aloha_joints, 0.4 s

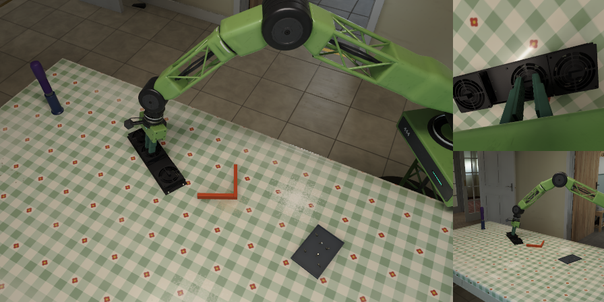R joints 13 59 72 15 37 133, 1085 -191 29, 23 11 -97, 39 -92 -1, 16. Torso joints 605. Base. Camera 979 693 1084, -12 -61 -78, -98 19 0
[0.221, 1.038, 1.263, 0.262, 0.645, 2.320, 0.16, 0.605, 0.000, 0.000, 0.000]

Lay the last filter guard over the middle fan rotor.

[0.219, 1.040, 1.264, 0.246, 0.637, 2.341, 0.30, 0.605, 0.000, 0.000, 0.000]
